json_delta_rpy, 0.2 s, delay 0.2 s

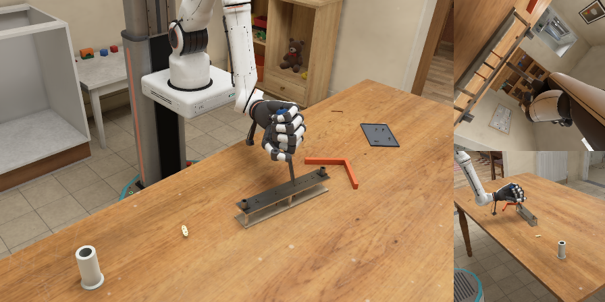R 670 -225 179, 49 -87 6, 87 49 8, 0, tips 49 91 145, 29 58 91, 8 55 93, -14 49 87, -30 47 84. Base. Camera 1178 -887 717, -60 58 -55, 69 72 1

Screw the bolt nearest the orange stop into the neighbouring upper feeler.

{"arm": {"position": {"x": 1.7, "y": -0.4, "z": 0.1}, "rotation": {"roll": 0.1, "pitch": 0.7, "yaw": -0.1}}}
